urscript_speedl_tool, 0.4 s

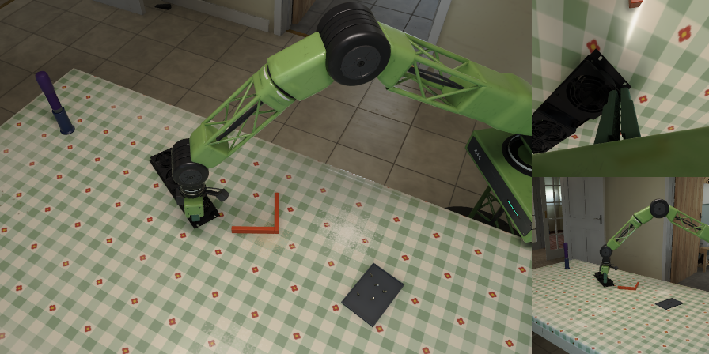R -195 1061 699, -6 100 -1, 14 0 -99, 5. Base. Camera 1084, 0 78 63, 100 0 0

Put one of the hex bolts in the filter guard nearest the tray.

speedl(in_tool([-0.002, 0.011, 0.000, 0.07, 0.00, 1.43]), a=5)
rq_move(255)
set_base([0.000, 0.000, 0.000])
